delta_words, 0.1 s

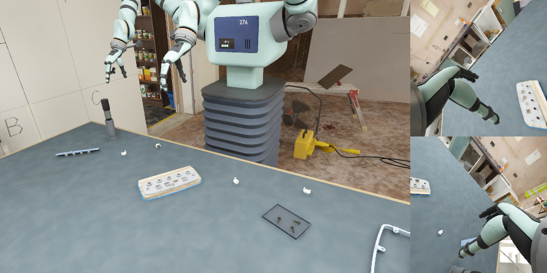R -375 222 1026, 0 100 0, -52 0 -85, 55, tips 13 -7 104, 13 84 105, 5 37 62. L -97 179 722, 0 100 -1, 52 0 85, 81, tips 13 10 103, 18 -89 104, 3 -89 105. Base. Camera 549, -2 44 90, 100 4 0

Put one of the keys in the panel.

R left 2 down 34 near 8 tipaway 0 close 32t501528501i501476503m500500497 L left 1 tipaway 0 B500500500
